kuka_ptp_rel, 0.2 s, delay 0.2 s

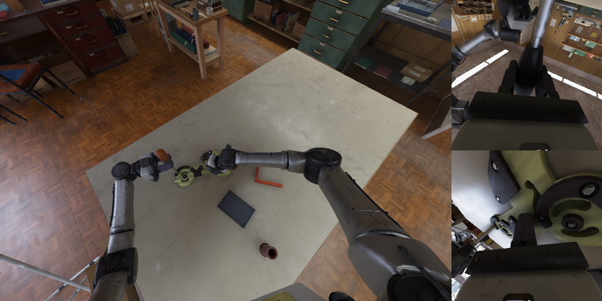R joints 54 27 -88 91 51 -44 -79, 519 -22 24, 28 46 -84, -44 -72 -54, 0. L joints 23 16 -9 74 109 -86 96, 540 145 149, 0 -100 1, 100 0 0, 35. Torso joints 367. Base. Head -16 62. Camera 222 -18 737, 45 -13 -88, -27 -96 0

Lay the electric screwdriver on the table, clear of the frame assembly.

L: GRIP(0.4)
